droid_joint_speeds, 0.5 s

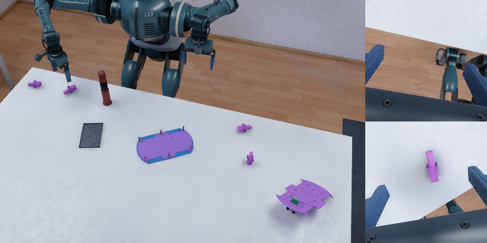R joints 121 49 -119 95 108 -82 67, 490 -270 140, 3 1 -100, -45 -89 -2, 110. L joints -21 130 34 81 126 -101 14, 426 405 320, 0 1 -100, 0 -100 -1, 110. Torso joints 254. Base. Camera 1682 720 1378, -64 -20 -74, -29 96 0

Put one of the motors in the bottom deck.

[0.00, 0.02, -0.01, 0.00, 0.03, -0.05, 0.02, 0.00, 0.00, 0.00, 0.00, 0.00, 0.00, 0.00, 0.00, 0.00, 0.000, 0.000, 0.000, 0.000]
